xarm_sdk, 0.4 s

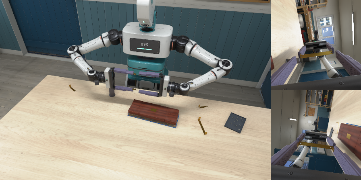R 382 -28 222, 1 100 0, 0 0 -100, 116. L 380 30 221, 0 -100 0, 0 0 100, 128. Base. Camera 1334 226 938, -76 -18 -62, -24 97 0
right.set_servo_cartesian([381.8, -28.3, 222.3, -90.0, -0.1, -0.4])
right.set_gripper_position(772)
left.set_servo_cartesian([380.2, 30.2, 221.3, 90.0, -0.1, 0.1])
left.set_gripper_position(850)
base.move(0.0, 0.0, 0.0)

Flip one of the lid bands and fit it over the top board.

right.set_servo_cartesian([381.8, -28.4, 222.3, -90.0, -0.1, -0.4])
right.set_gripper_position(706)
left.set_servo_cartesian([382.3, 9.6, 222.2, 90.1, -0.1, 0.2])
